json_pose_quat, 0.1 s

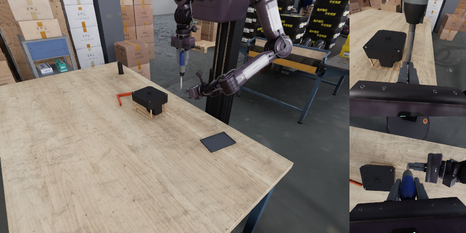R 312 50 1073, -1 0 -100, -26 97 0, 30. L 309 63 909, 16 -91 -39, -99 -17 0, 2. Base. Camera 962 785 1394, -53 -64 -55, -78 63 1
{"right": {"position": [0.312, 0.050, 1.073], "rotation": [0.005, 0.131, -0.991, -0.001], "gripper": 0.030}, "left": {"position": [0.309, 0.063, 0.909], "rotation": [0.354, 0.638, -0.538, 0.421], "gripper": 0.002}, "base": [0.000, 0.000, 0.000]}

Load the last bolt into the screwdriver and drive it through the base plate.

{"right": {"position": [0.313, 0.049, 1.073], "rotation": [0.006, 0.131, -0.991, 0.001], "gripper": 0.000}, "left": {"position": [0.309, 0.062, 0.909], "rotation": [0.383, 0.615, -0.518, 0.454], "gripper": 0.000}}
